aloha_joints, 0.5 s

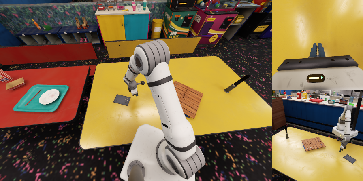R joints -50 43 108 -22 38 -51, 411 344 78, 11 -23 -97, -86 -50 3, 6. Torso joints 525. Base. Head 22 55. Camera -10 178 785, 53 22 -82, 38 -92 0
[-0.880, 0.757, 1.881, -0.390, 0.658, -0.897, 0.06, 0.525, 0.000, 0.000, 0.000, 0.391, 0.959]

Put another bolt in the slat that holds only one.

[-0.776, 0.787, 1.885, -0.796, 0.859, -0.664, 0.00, 0.525, 0.000, 0.000, 0.000, 0.390, 0.958]
